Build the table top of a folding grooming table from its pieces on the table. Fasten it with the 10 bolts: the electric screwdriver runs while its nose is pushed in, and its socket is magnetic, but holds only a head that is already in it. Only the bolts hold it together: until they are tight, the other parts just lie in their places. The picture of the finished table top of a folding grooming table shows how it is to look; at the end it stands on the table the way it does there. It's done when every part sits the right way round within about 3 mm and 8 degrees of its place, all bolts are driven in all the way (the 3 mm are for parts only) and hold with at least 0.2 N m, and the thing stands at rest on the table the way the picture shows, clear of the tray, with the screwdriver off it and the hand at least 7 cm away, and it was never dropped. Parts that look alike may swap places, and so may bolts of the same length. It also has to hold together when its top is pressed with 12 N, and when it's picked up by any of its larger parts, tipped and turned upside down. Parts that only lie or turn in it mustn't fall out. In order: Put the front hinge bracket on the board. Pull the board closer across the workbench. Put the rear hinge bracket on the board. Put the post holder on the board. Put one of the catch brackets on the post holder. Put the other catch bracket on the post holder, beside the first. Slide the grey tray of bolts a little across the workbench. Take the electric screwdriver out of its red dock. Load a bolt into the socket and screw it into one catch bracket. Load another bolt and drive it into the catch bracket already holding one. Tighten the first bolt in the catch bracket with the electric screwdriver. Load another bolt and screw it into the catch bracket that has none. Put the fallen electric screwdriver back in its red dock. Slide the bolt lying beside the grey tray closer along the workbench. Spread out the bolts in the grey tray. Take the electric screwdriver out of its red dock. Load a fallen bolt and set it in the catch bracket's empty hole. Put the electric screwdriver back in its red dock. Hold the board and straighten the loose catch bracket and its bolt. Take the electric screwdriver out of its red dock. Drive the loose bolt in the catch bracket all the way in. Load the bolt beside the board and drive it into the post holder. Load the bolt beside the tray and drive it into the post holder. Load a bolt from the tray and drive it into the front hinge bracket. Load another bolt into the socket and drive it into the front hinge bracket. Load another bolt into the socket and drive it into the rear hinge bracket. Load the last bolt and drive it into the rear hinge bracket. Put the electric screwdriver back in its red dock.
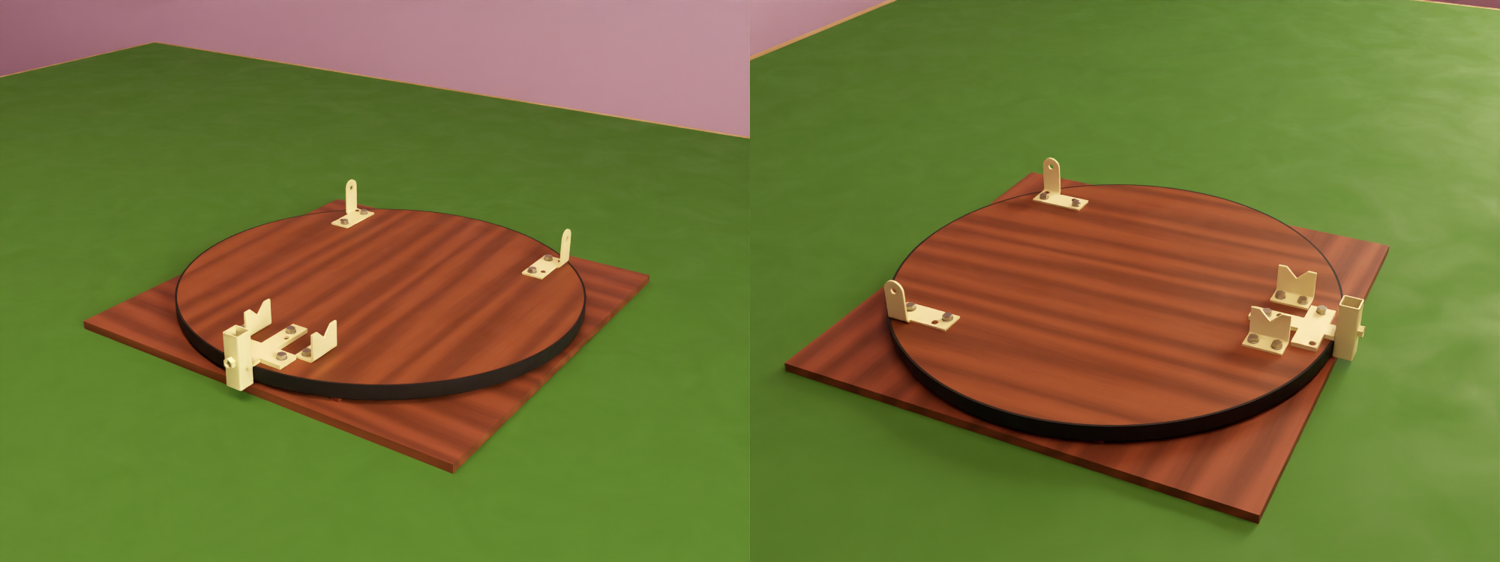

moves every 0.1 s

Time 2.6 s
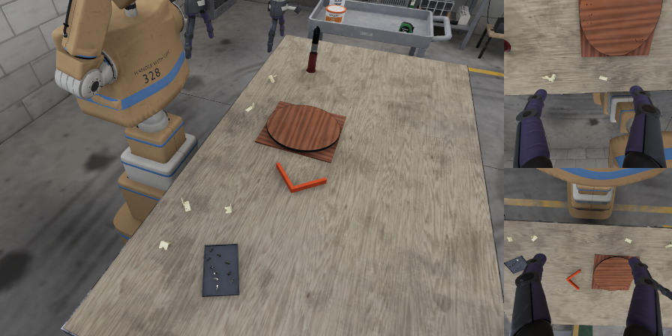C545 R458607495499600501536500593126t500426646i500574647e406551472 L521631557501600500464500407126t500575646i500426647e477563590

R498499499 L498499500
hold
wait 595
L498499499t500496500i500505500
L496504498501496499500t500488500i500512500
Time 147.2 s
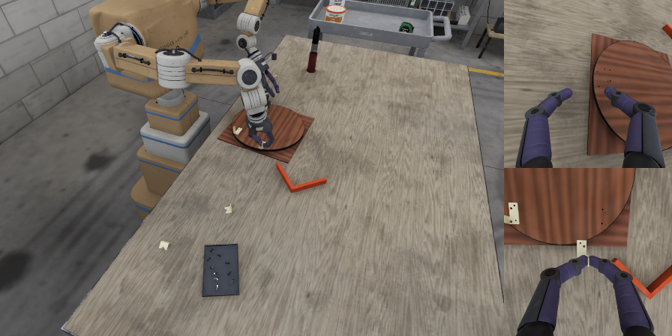C545 R510685470516596524589496454000t500494645i500506646e443608458 L525687558553572456465471411050t500534646i500467647e509605627

B529542500
B525535500
B519526500
B509513500
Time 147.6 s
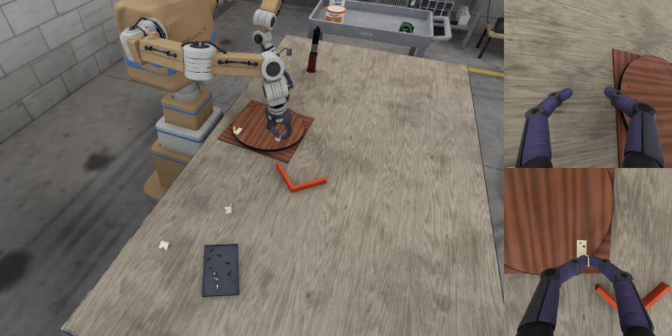C545 R525685479516596523589496454000t500494645i500506646e458608468 L539688567553572455465471411050t500534646i500467647e524605637

hold
hold
hold
hold
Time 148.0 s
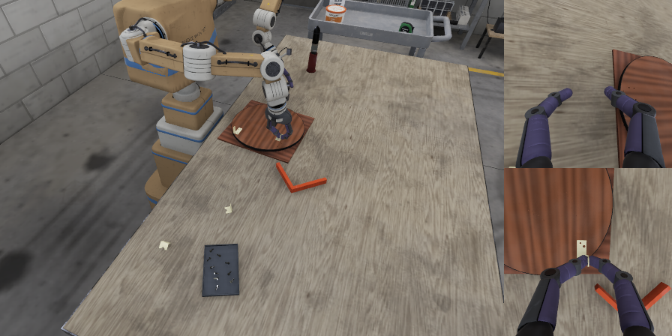C545 R524685479517596524589496454000t500494645i500506646e460608469 L539687567553572455464471411050t500534646i500467647e526605638

hold
hold
hold
hold
hold
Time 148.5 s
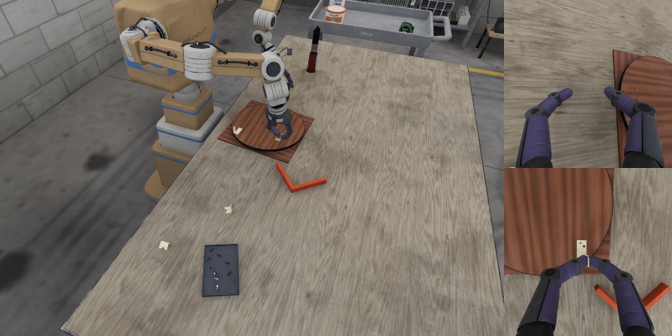C545 R524685479516596524589496454000t500494645i500506646e460608469 L539687567553572456465471411050t500534646i500467647e526605638

hold
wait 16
R500498501
R501503501
R500513501
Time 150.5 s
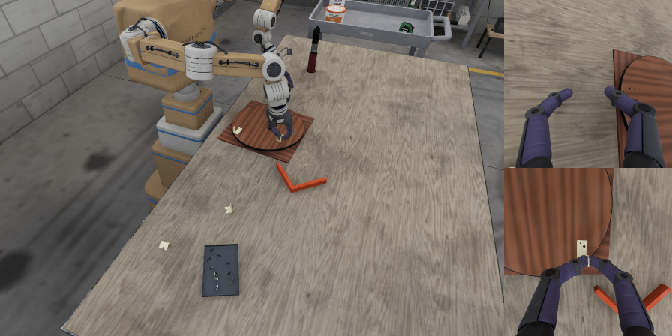C545 R525685479516596524589496454000t500494645i500506646e460608470 L539687567553572456465471411050t500534646i500467647e526605638

R498518501
R498511500
hold
hold
hold
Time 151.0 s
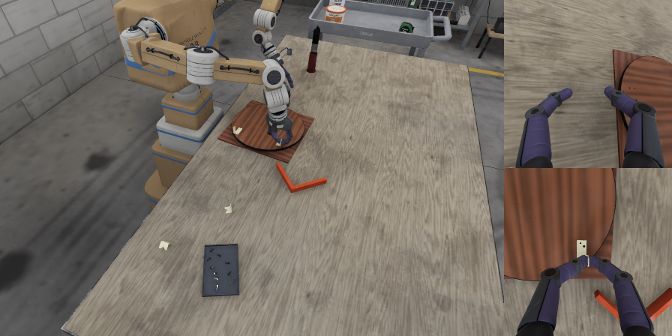C545 R525691479516596524589496454000t500494645i500506646e461612470 L539687567553572456465471411050t500534646i500467647e526605638

Ri500484492
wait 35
R497499501500499500500
R497500501
R497501501
R497502501500500499500
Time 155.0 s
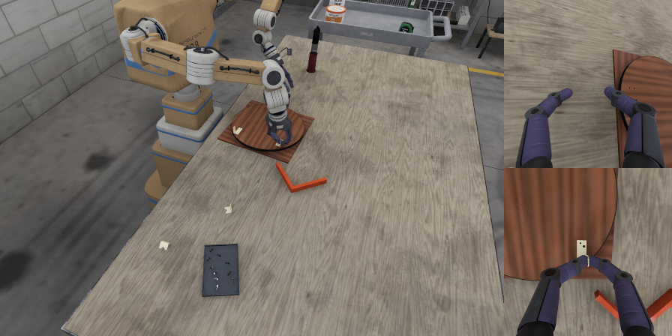C545 R525691479516596524589496455000t500494645i500506646e461612470 L539687567553572456465471411050t500534646i500467647e526605638

R498503501
R498503501
R498503501
R498503501
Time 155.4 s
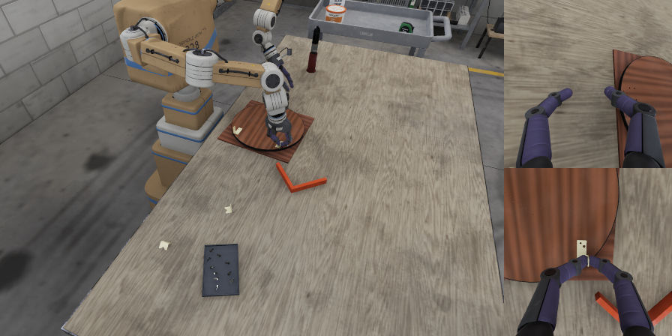C545 R525693478517596524589495455000t500494645i500506646e460613469 L539687567553572456465471411050t500534646i500467647e525605638

R498503502t500509496
hold
R498501501
R498501501
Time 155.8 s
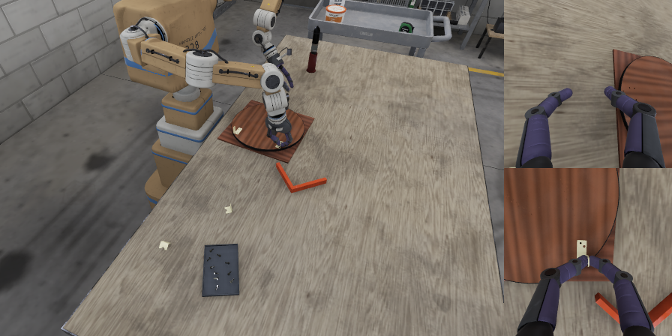C545 R525694478517596524589495455000t500494645i500506646e460614469 L539687567553572456465471411050t500534646i500467647e526605638

hold
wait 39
Rt500505498i500490496
Rt500501500i500498500
Rt500498500i500502500
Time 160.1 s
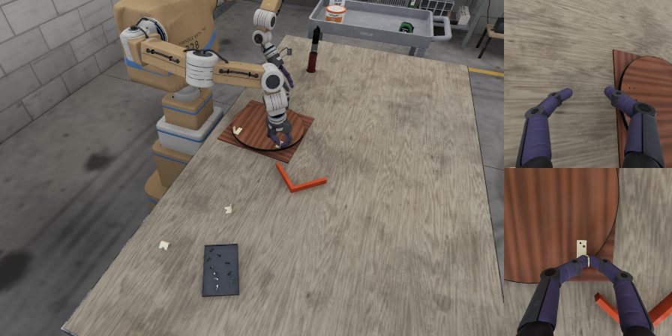C545 R525694478517596524589495455000t500493646i500507647e460614469 L539687567553572456465471411050t500534646i500467647e526605638

Rt500496500i500504500
Rt500492500i500508500
Rt500490500i500511500
Rt500491500i500508500
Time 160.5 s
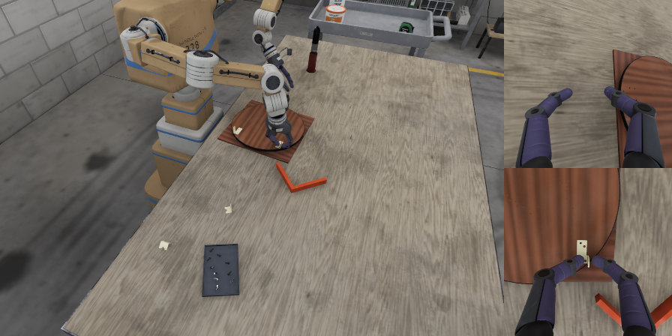C545 R525694478517596524589496455015t500484646i500516646e460614469 L539687567553572456465471411050t500534646i500467647e525605638

Ri500504500
Rt500499500
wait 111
L499498501
R498495501 L500496506499495503500
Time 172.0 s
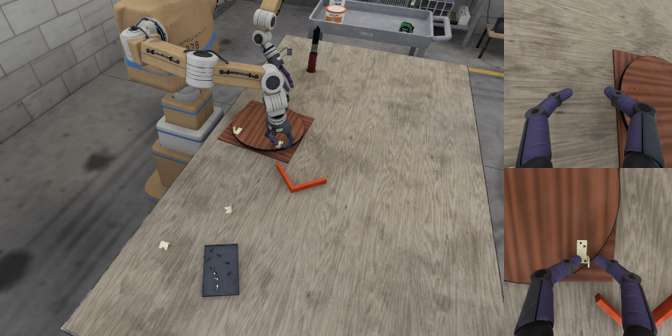C545 R525694478517596524589495455019t500482646i500518646e460614469 L539687567553572456465471411050t500534646i500467647e525605638

R498491501 L500494512498489507500
R497486502 L501490519497481512500
R496482504501499500500t500499500i500501500 L503487527496474516500
R496481511502498498500 L503485533494468518500
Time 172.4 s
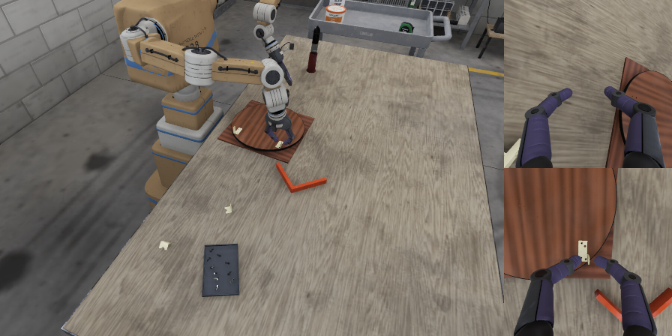C545 R524689479517595525590495456019t500482646i500518646e459611468 L540684575551579465495463407050t500534646i500467647e525600641

R496483520503497497500 L503485536493464520500
R496488531504496495500 L503484535493463520500e495484524
R496495540505495494500 L504484535493462520500
R495500546506494493500 L504484535493461520500
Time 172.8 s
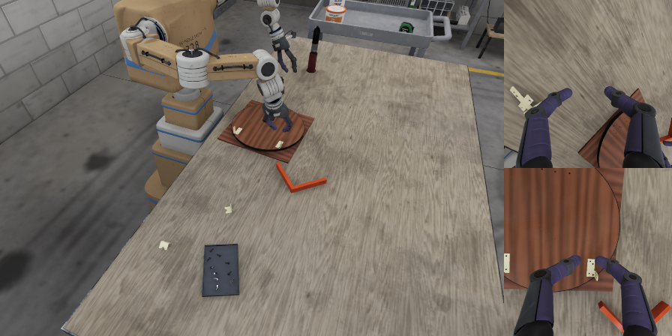C545 R523684489521593529591492460021t500481646i500519646e455611463 L541679589542588479546459421050t500534646i500467647e522593652

R495502550507493492500e494513493 L504484536493461520500
R494503552507493491500 L504485534493462519500e490489528
R494503553506493491500 L504486532493463518500
R495502553506493490500 L504486529494466516500
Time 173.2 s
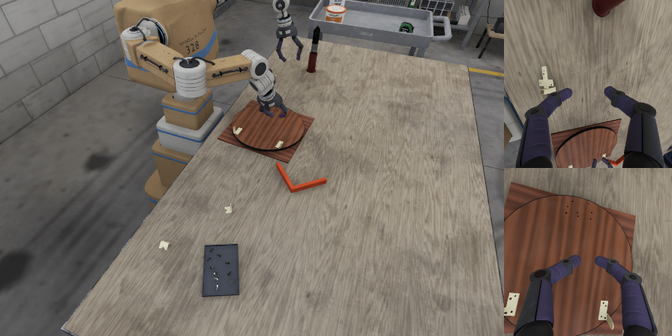C545 R521686514530586541593483469021t500481646i500519646e453617461 L542672606523596487593474473050t500534646i500467647e518590665

R495504552507494491500 L503488527495470515500e492498520
R495503551507494491500 L502490519496479511500e492493513
R494503551506494490500 L501493511498487506500
R495503550506494490500 L500496505499494503500
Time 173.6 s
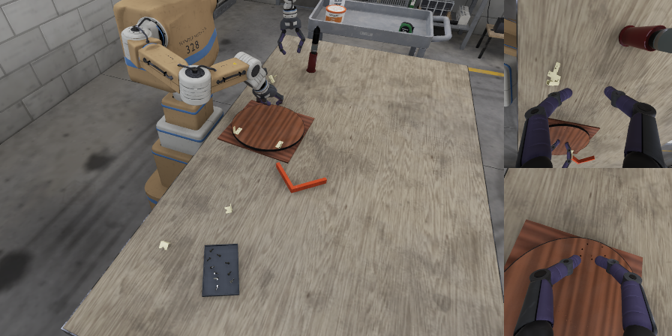C545 R519687537536578551593473475021t500481646i500519646e455625464 L543668614511598486599490507050t500534646i500467647e515589673

R496503550506494490500 L499498501500498501500
R495503550505495489500
R494504551505495489500e509521519
R494504551505495489500
